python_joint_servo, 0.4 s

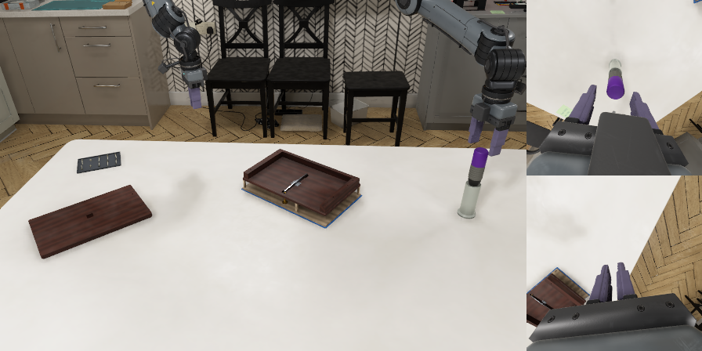R joints -15 63 -49 107 -29 -42 -32, 148 -340 205, 0 0 -100, -84 -54 0, 14. L joints 5 11 36 70 -32 -79 -66, 384 502 224, 0 -1 -100, -87 -50 1, 62. Torso joints 772. Base. Camera 1482 155 812, -82 -17 -54, -18 98 -5
right.servo_j([-0.261, 1.092, -0.861, 1.864, -0.505, -0.726, -0.553])
right.gripper.move(0.014)
left.servo_j([0.085, 0.185, 0.621, 1.219, -0.550, -1.373, -1.145])
left.gripper.move(0.062)
torso.move(0.772)
base.move(0.000, 0.000, 0.000)

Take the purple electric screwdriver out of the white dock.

left.servo_j([0.113, 0.259, 0.482, 0.978, -0.443, -1.163, -1.152])
base.move(0.000, 0.000, 0.001)
